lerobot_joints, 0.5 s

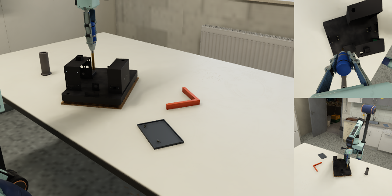R joints -29 34 -29 87 18 63 53, 563 85 199, 0 0 -100, -84 -55 0, 36. Torso joints 311. Base. Camera -203 -953 514, 66 62 -42, 69 -73 0
{"j1.pos": -29.4, "j2.pos": 34.0, "j3.pos": -29.5, "j4.pos": 87.4, "j5.pos": 18.0, "j6.pos": 63.3, "j7.pos": 52.9, "grip.pos": 26, "t1.pos": 310.6, "forward.pos": 0.0, "left.pos": 0.0, "turn_left.pos": 0.0}

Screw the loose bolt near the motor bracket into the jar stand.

{"j1.pos": -29.2, "j2.pos": 34.1, "j3.pos": -29.4, "j4.pos": 88.0, "j5.pos": 18.2, "j6.pos": 62.6, "j7.pos": 52.6, "grip.pos": 1, "t1.pos": 310.7, "forward.pos": 0.0, "left.pos": -0.2, "turn_left.pos": 0.0}
